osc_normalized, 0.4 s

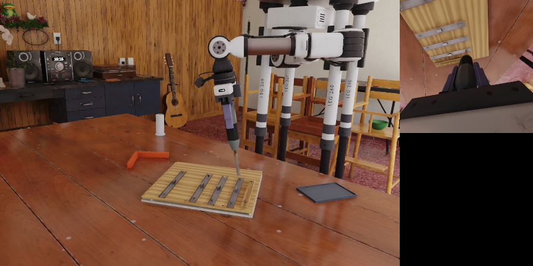R 678 32 204, -7 17 -98, -92 -39 0, 34. Base. Camera 1497 557 439, -76 -60 -27, -62 78 2

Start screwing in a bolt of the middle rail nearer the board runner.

[0.052, -0.133, -0.069, 0.221, 0.095, 0.000, 1.00, 0.000, 0.000, 0.000]
